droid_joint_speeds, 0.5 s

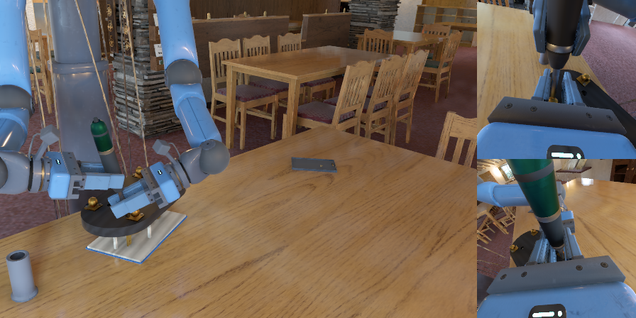R joints 18 15 76 77 -103 96, 529 -140 210, 9 97 -23, 98 -13 -12, 30. L joints -17 28 48 69 -81 83, 517 -135 136, -21 -91 -37, -98 20 6, 25. Torso joints 724. Base. Camera 1291 -403 573, -74 55 -38, 58 81 3

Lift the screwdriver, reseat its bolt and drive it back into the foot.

[0.00, 0.00, 0.00, 0.00, 0.00, 0.00, 1.00, 0.00, 0.00, 0.00, 0.00, 0.00, 0.00, 0.73, 0.000, 0.000, 0.000, 0.000]
